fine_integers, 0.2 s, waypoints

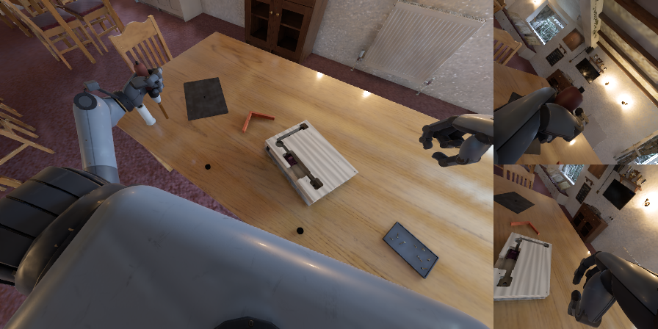R 453 -300 319, 0 0 -100, 94 34 0, 2, tips 17 33 107, 25 60 109, 6 44 75, -13 40 66. L 484 443 300, 53 -85 1, -85 -53 0, 0, tips 38 -58 105, 24 -36 71, 6 -35 70, -12 -31 65. Base. Head 21 62. Camera 110 23 648, 44 17 -88, 36 -93 0
45327,-29985,31884,-17980,-25686,-5,204,1727,3310,10722,2511,5972,10858,560,4356,7461,-1310,4015,6642,48361,44293,30042,15955,-8867,16213,0,3835,-5789,10503,2392,-3559,7092,560,-3469,7010,-1231,-3111,6532,0,0,0,3657,10858

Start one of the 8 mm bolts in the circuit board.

45299,-30034,31881,-17981,-25685,-23,282,1725,3253,10748,2535,6020,10878,560,4362,7466,-1316,4018,6648,47001,39346,30327,15190,-9711,15314,0,3648,-6435,10187,2508,-4180,5161,560,-4559,5699,-1328,-4220,5020,0,0,1,3657,10858
